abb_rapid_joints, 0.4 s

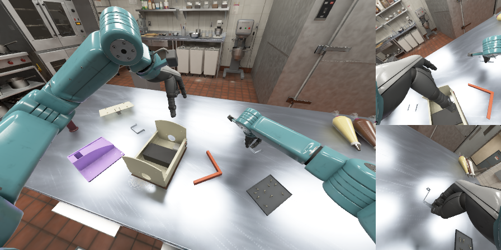R joints 83 14 -79 65 37 -95 102, 649 -159 58, -1 3 -100, 60 -80 -3, 0, tips 16 39 124, 22 49 125, 4 51 125. L joints 93 43 -51 117 68 -96 70, 517 145 321, 0 -26 -97, -100 0 0, 72, tips 15 12 123, 15 -106 124, 6 -44 75. Torso joints 231. Base. Head 16 41. Camera 182 23 533, 73 20 -65, 27 -96 0
T_ROB_R: MoveAbsJ [82.7,13.9,-79.5,64.8,36.7,-94.6,102.2], vmax, fine, tool0;
T_ROB_R: g_MoveTo 0.0;
T_ROB_R: Set_thumb [15.8,38.9,124.1];
T_ROB_R: Set_index [21.8,48.7,125.1];
T_ROB_R: Set_middle [3.9,50.6,124.6];
T_ROB_L: MoveAbsJ [93.2,42.7,-51.3,117.1,68.2,-96.5,69.5], vmax, fine, tool0;
T_ROB_L: g_MoveTo 71.8;
T_ROB_L: Set_thumb [15.1,12.2,123.0];
T_ROB_L: Set_index [15.4,-105.7,123.5];
T_ROB_L: Set_middle [5.9,-43.5,74.5];
Set_torso [230.5];
Set_base [0.0,0.0,0.0];
Set_head [15.6,40.6];

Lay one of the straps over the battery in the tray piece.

T_ROB_R: MoveAbsJ [86.0,10.9,-69.1,64.5,46.4,-103.7,105.4], vmax, fine, tool0;
T_ROB_R: Set_thumb [18.2,56.3,117.2];
T_ROB_R: Set_index [19.8,39.7,121.4];
T_ROB_R: Set_middle [4.6,45.8,122.7];
T_ROB_L: g_MoveTo 71.6;
T_ROB_L: Set_thumb [15.1,11.6,123.3];
T_ROB_L: Set_index [15.4,-105.1,124.4];
T_ROB_L: Set_middle [6.3,-42.9,75.1];
Set_base [-0.2,0.0,0.0];
